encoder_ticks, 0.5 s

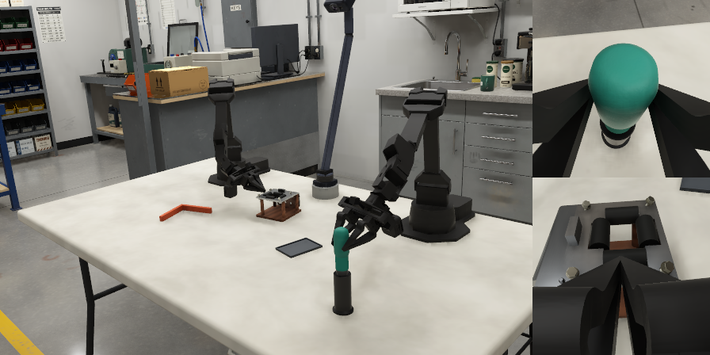R joints 45 16 122 95 46 -130, 271 -52 83, -15 87 -47, 99 16 0, 0. L joints -17 14 99 51 30 114, 602 554 162, 76 -17 -63, -22 -98 1, 34. Camera 1430 1217 632, -65 -70 -28, -72 69 -6
2559,2226,3436,3127,2574,564,0,1854,2203,3176,2624,2390,3346,34

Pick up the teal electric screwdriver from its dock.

2559,2226,3436,3128,2574,564,0,1854,2166,3084,2499,2484,3503,24
